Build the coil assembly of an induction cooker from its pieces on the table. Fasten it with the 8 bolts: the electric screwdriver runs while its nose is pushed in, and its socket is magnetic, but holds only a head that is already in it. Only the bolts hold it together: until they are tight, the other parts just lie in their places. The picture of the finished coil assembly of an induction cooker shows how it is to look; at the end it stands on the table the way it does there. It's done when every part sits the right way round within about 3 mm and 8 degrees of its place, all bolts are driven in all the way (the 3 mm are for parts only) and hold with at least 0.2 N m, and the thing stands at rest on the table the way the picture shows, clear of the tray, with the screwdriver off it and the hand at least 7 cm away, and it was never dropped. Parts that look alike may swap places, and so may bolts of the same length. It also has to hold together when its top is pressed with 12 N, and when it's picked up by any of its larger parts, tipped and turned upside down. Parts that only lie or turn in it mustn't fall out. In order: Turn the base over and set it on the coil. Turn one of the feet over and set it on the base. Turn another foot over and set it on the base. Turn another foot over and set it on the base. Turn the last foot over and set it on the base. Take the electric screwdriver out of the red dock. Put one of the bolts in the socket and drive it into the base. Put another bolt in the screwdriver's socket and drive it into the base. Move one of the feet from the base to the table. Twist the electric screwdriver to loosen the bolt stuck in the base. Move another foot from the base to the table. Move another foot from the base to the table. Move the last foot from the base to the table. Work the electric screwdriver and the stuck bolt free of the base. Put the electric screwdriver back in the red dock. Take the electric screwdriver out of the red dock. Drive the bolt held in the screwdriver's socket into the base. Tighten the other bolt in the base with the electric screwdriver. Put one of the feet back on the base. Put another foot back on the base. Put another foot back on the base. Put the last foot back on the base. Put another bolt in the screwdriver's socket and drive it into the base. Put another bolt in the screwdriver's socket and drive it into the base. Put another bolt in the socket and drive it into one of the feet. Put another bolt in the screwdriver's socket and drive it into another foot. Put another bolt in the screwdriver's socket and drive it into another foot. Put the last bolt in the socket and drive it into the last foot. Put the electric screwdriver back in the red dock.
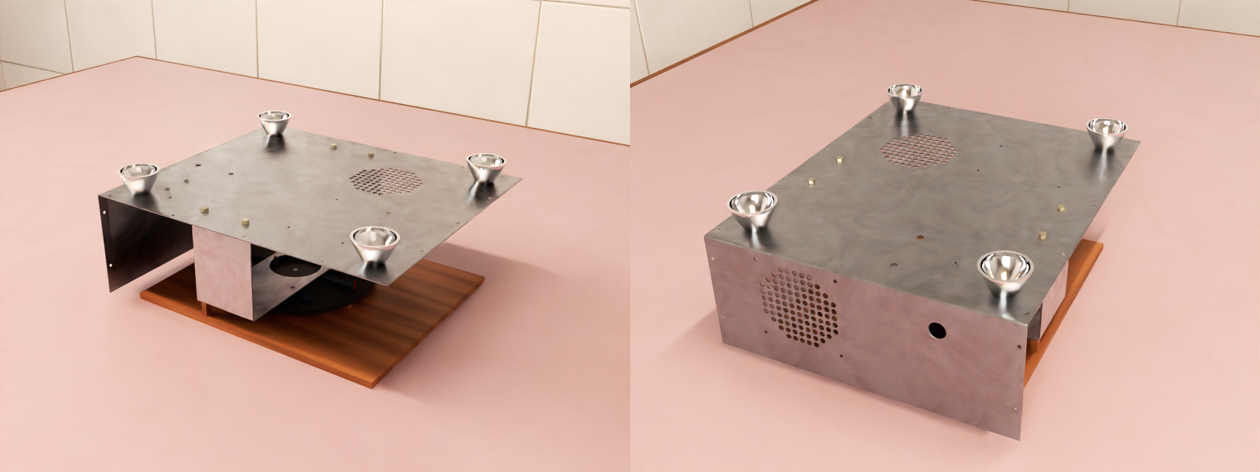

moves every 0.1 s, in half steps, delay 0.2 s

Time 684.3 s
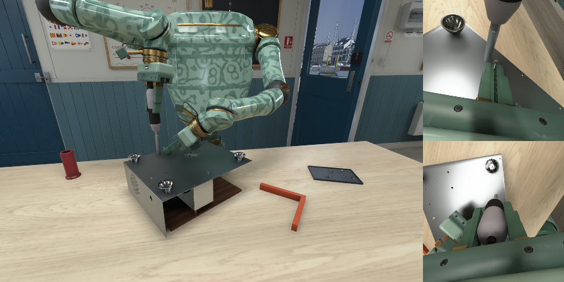C521 R458531390487598487428500569031e396461408 L464564392423560521526501596002e559525431

hold
hold
hold
hold
hold
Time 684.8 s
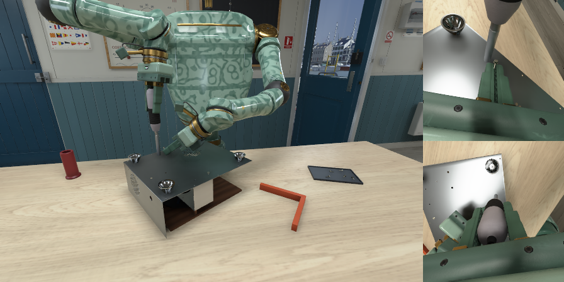C521 R458531390487598487428500569031e396461408 L464564392423560521526501596002e559525431

hold
hold
hold
hold
hold
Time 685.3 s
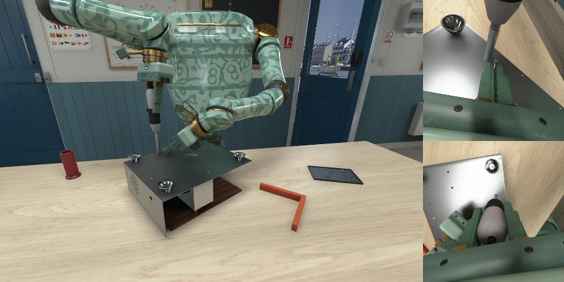C521 R458531390487598487428500569031e396461408 L464564392423560521526501596002e559525431

hold
hold
hold
hold
hold
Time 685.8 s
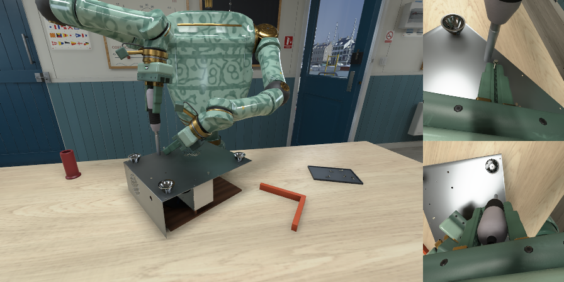C521 R458531390487598487428500569031e396461408 L464564392423560521526501596002e559525431

hold
hold
hold
hold
hold
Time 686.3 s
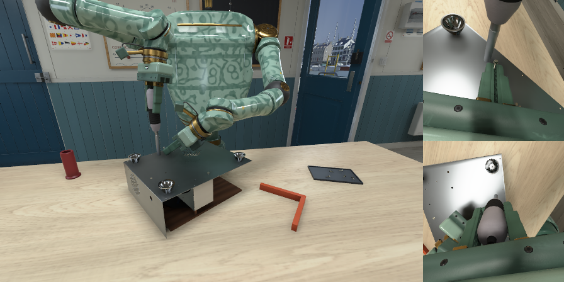C521 R458531390487598487428500569031e396461408 L464564392423560521526501596002e559525431

hold
hold
R497494499501500502500
R497496499
hold
